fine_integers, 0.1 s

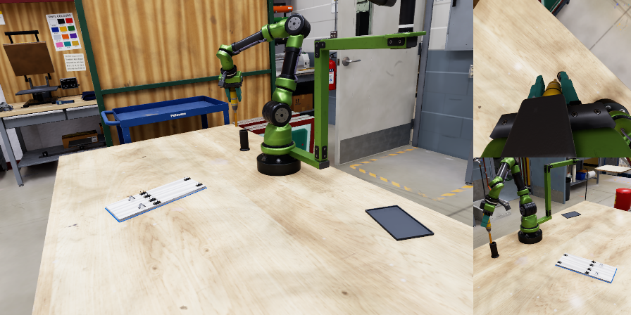R 19 -322 240, -27 -33 -90, -79 61 1, 34. Camera 621 1013 473, -38 -86 -33, -90 43 -8
1873,-32219,24034,12074,-24417,2565,3415

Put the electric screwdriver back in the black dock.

1321,-31839,24046,12076,-24423,2563,2421
